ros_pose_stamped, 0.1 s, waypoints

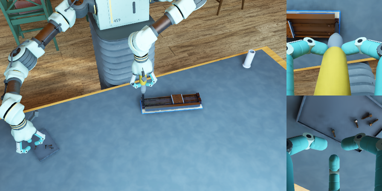R 499 -580 41, 0 0 -100, 94 33 0, 26, tips 0 -21 133, 18 10 133, -18 10 133. L 452 -36 179, 3 5 -100, 26 -96 -4, 25, tips 0 21 132, 17 -9 132, -17 -11 131. Base. Camera 1218 -331 986, -63 24 -73, 36 93 0
right_pose: {position: {x: 0.4986, y: -0.5800, z: 0.0410}, orientation: {x: 0.577, y: 0.817, z: 0.002, w: 0.000}}
right_gripper: {position: 0.0255}
right_thumb: {thumb_x: 0.0000, thumb_y: -0.0209, thumb_z: 0.1327}
right_index: {index_x: 0.0177, index_y: 0.0103, index_z: 0.1332}
right_middle: {middle_x: -0.0182, middle_y: 0.0103, middle_z: 0.1325}
left_pose: {position: {x: 0.4518, y: -0.0359, z: 0.1785}, orientation: {x: -0.991, y: -0.132, z: -0.017, w: 0.021}}
left_gripper: {position: 0.0246}
left_thumb: {thumb_x: 0.0000, thumb_y: 0.0210, thumb_z: 0.1316}
left_index: {index_x: 0.0169, index_y: -0.0095, index_z: 0.1321}
left_middle: {middle_x: -0.0174, middle_y: -0.0108, middle_z: 0.1314}
base: {forward: 0.0000, left: 0.0000, turn_left: 0.000}

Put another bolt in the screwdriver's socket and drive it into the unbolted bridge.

right_pose: {position: {x: 0.4980, y: -0.5793, z: 0.0411}, orientation: {x: 0.575, y: 0.818, z: 0.001, w: 0.001}}
right_gripper: {position: 0.0258}
right_thumb: {thumb_x: 0.0000, thumb_y: -0.0204, thumb_z: 0.1328}
right_index: {index_x: 0.0170, index_y: 0.0098, index_z: 0.1331}
right_middle: {middle_x: -0.0178, middle_y: 0.0105, middle_z: 0.1325}
left_pose: {position: {x: 0.4510, y: -0.0352, z: 0.1796}, orientation: {x: -0.991, y: -0.132, z: -0.023, w: 0.020}}
left_gripper: {position: 0.0102}
left_thumb: {thumb_x: 0.0010, thumb_y: 0.0071, thumb_z: 0.1225}
left_index: {index_x: -0.0033, index_y: 0.0032, index_z: 0.1150}
left_middle: {middle_x: -0.0010, middle_y: -0.0013, middle_z: 0.1189}
base: {forward: 0.0000, left: -0.0002, turn_left: 0.000}
